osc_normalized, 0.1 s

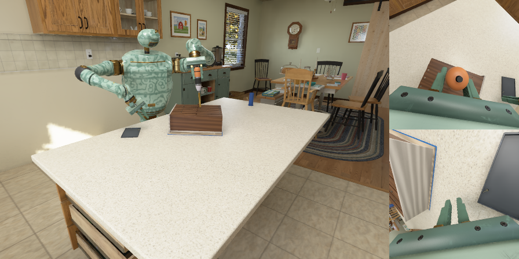R 534 -102 833, 1 56 -83, 16 -82 -55, 14. L 675 191 1084, 56 -8 -82, -26 -96 -9, 35. Base. Camera 1854 -268 1240, -88 33 -35, 35 94 0

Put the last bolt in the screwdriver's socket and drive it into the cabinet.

[0.015, -0.052, -0.017, -0.131, 0.099, -0.198, 0.75, 0.106, 0.099, -0.004, 0.014, -0.010, 0.115, 1.00, 0.000, 0.000, 0.000]
